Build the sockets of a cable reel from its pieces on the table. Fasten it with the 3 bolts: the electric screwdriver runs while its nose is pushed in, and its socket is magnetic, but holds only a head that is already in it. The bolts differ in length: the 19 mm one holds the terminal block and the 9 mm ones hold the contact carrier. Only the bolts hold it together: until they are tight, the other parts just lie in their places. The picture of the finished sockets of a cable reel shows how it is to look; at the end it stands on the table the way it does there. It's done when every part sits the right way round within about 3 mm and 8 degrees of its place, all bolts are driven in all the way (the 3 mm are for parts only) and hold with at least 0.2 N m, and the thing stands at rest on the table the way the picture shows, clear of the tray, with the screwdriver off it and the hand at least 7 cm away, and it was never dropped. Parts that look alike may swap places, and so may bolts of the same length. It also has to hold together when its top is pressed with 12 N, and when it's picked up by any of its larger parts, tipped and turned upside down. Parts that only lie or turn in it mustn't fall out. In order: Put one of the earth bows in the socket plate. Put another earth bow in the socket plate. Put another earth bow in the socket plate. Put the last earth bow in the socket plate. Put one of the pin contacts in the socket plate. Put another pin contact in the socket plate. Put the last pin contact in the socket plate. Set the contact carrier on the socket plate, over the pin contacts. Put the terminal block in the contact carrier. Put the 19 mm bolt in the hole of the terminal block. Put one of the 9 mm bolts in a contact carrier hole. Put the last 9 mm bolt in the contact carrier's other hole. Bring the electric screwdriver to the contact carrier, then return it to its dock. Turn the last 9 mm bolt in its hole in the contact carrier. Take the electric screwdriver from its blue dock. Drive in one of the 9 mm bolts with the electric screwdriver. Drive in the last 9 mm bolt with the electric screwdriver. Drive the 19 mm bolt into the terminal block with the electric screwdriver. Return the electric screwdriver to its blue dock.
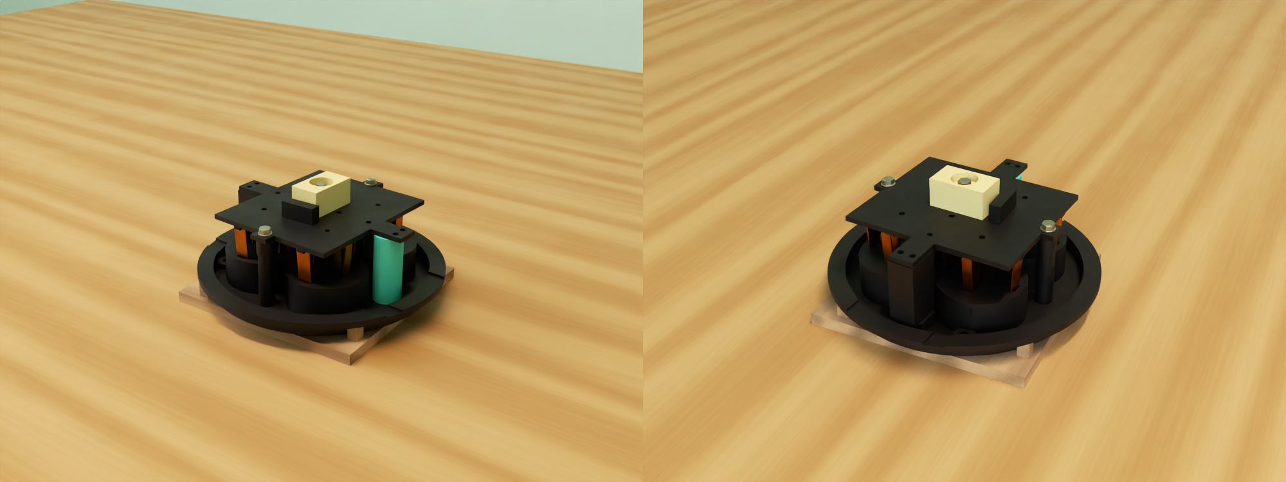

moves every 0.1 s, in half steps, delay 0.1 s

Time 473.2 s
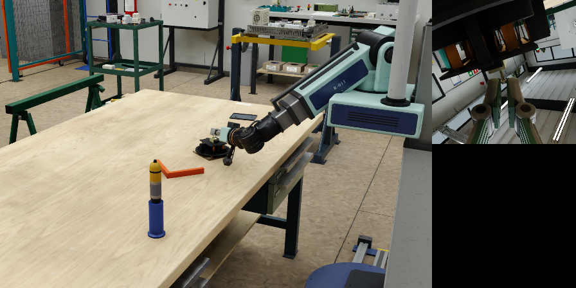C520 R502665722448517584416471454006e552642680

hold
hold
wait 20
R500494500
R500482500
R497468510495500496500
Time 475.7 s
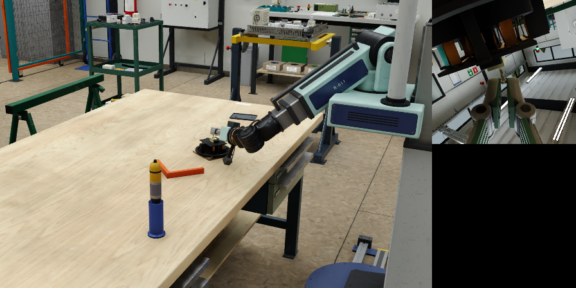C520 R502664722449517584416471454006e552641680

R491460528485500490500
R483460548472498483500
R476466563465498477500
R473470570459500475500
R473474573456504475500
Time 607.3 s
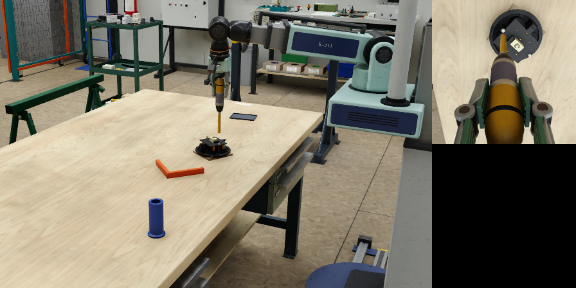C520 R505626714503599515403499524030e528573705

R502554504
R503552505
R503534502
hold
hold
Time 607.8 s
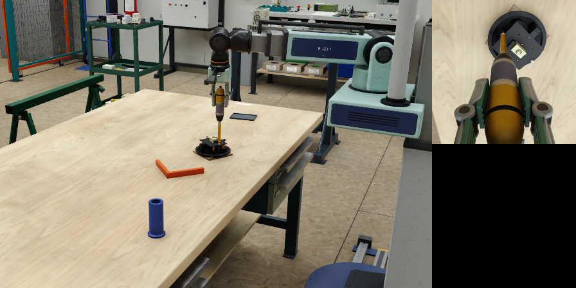C520 R506635715502599515403498524030e529580705

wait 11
R500500500
hold
R500502500
R500502500
R500502500
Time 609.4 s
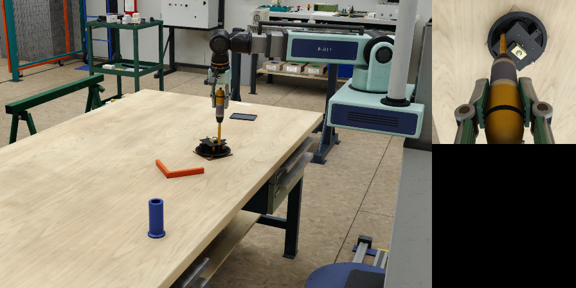C520 R506636715502599515403498524030e529580705

hold
R500502503
R502502504
R502502507
R502500507
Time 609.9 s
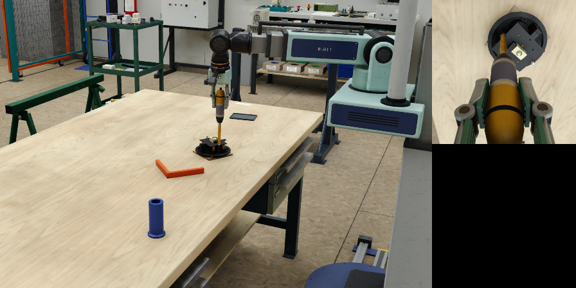C520 R506636715502599514403498524030e529580706

hold
R502502504
hold
hold
hold
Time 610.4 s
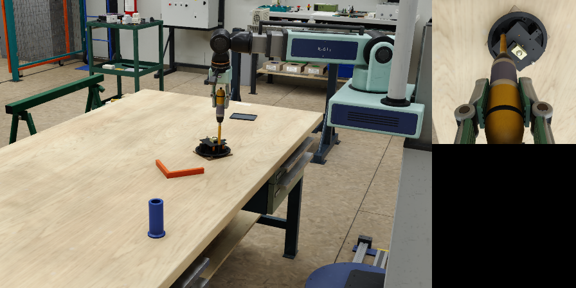C520 R506636716502599514403498524030e530580707

hold
hold
hold
hold
hold
hold
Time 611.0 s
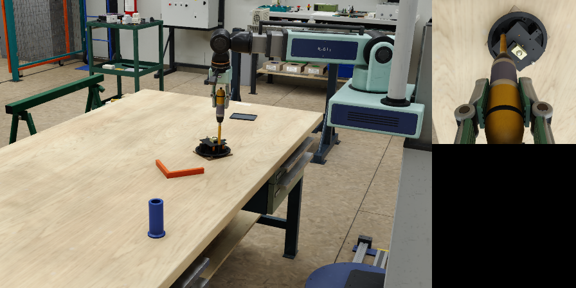C520 R506636716502599514403498524030e530580707

R500504503
R500506503
R500508503
hold
hold
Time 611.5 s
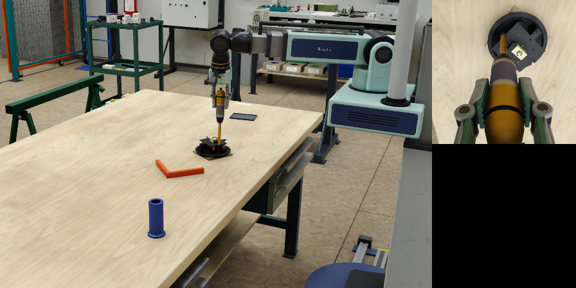C520 R506636716502599514403498524030e530581707

R500506503
R500508503
hold
R500508503
hold
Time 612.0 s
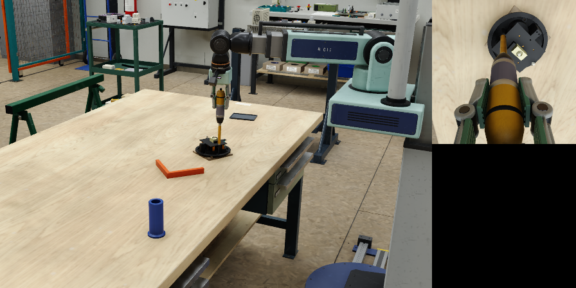C520 R506637716502599514403498525030e530581707

hold
R500508503
hold
hold
hold
hold
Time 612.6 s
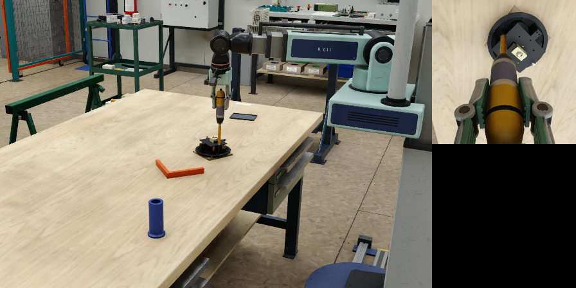C520 R506637716502599514403498525030e530581707

hold
hold
hold
hold
hold
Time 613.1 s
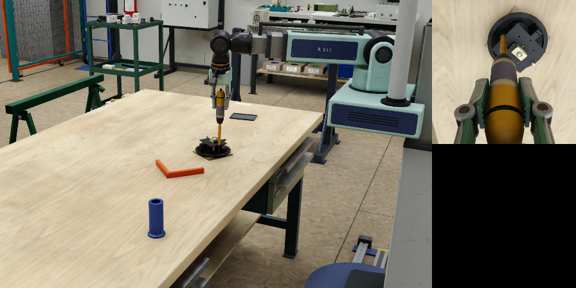C520 R506637716502599514403498524030e530581707

R500508503
hold
hold
hold
hold
hold
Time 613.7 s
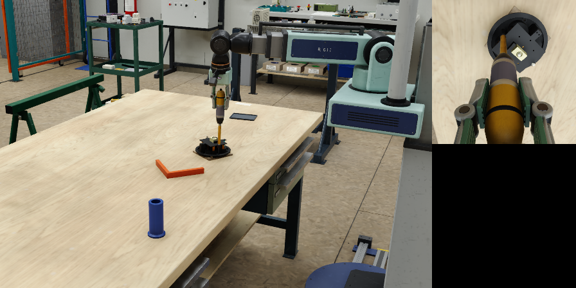C520 R506637716502599514403498524030e530581707

hold
R500510503
hold
hold
hold
hold
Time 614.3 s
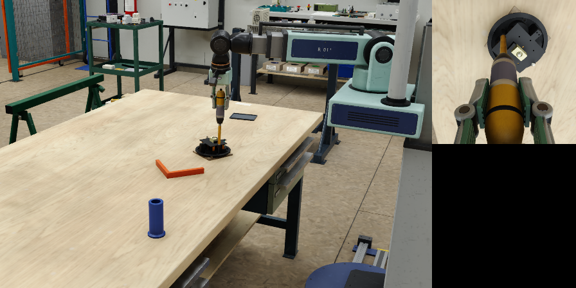C520 R506637716501599514403498524030e530581707

hold
hold
R500508503
R500506503
R500504503
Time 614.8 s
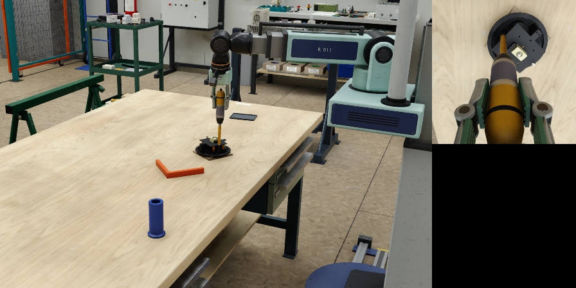C520 R506637716501599514403498524030e530581707

R500502503
hold
hold
R502504504
R502502504
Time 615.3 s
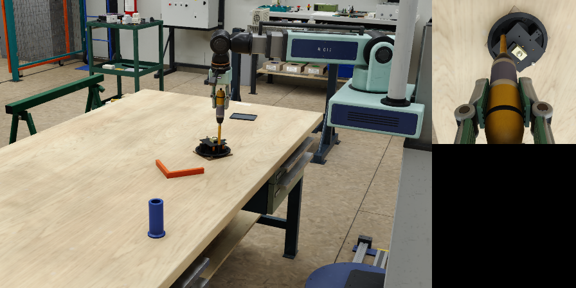C520 R506637716502599514403498524030e530581707

hold
hold
hold
R502502504
hold
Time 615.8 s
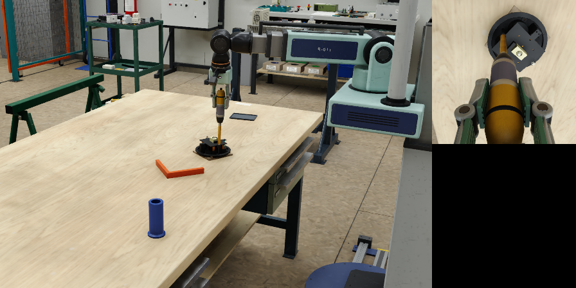C520 R506636716501599513403498525030e530581707

hold
hold
hold
hold
hold
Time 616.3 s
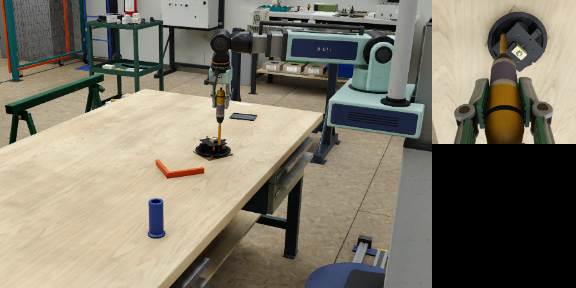C520 R506636716501599513403498525030e530580707

hold
hold
hold
hold
R500506503
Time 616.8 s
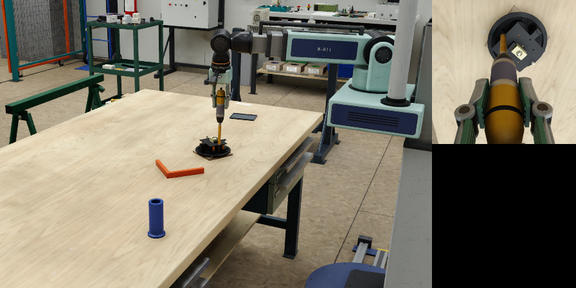C520 R506636716501599513403498525030e530580707

R500508503
hold
R500508503
hold
R502508504
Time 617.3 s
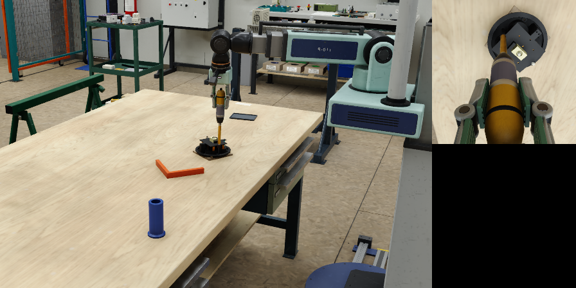C520 R506637716501599513403498525030e530581707

hold
R502508504
R500508503
hold
R500508503
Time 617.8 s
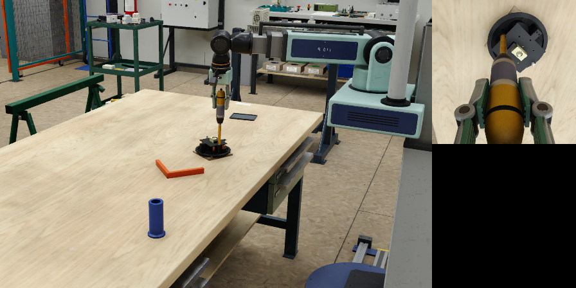C520 R506637716501599513403498525030e530581707

hold
hold
hold
hold
hold
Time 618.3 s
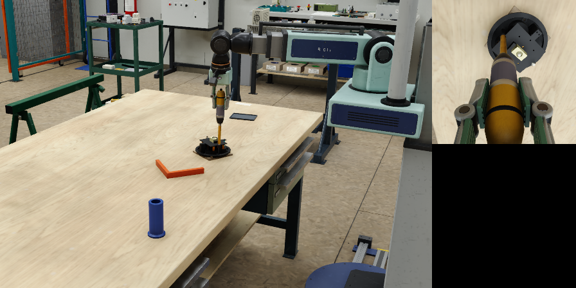C520 R506637716501599513403498525030e530581707

hold
hold
hold
hold
hold
R500510503
